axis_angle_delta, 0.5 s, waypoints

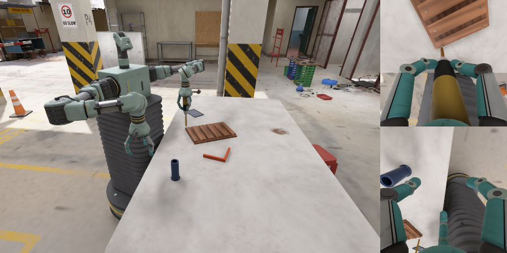R 411 -340 169, -1 0 -100, -100 7 1, 96, tips 0 -56 147, 48 28 147, -49 28 147. L 358 181 179, 4 -5 -100, 80 -60 6, 30, tips 0 23 145, 19 -10 145, -21 -14 146. Base. Camera 981 -919 702, -42 78 -47, 88 47 0

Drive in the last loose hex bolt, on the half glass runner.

right position: 0.0 0.0 0.0; rotation: 0.93 -0.36 0.07 0.2; gripper: 9.6; thumb: 0.0 0.0 0.0; index: 0.0 0.0 0.0; middle: 0.0 0.0 0.0
left position: 0.4 0.5 -0.9; rotation: -0.87 -0.49 -0.05 0.9; gripper: 1.5; thumb: 0.0 -3.1 -1.9; index: -3.7 1.9 -2.9; middle: 3.8 2.6 -3.2
base: 0.0 0.0 0.0
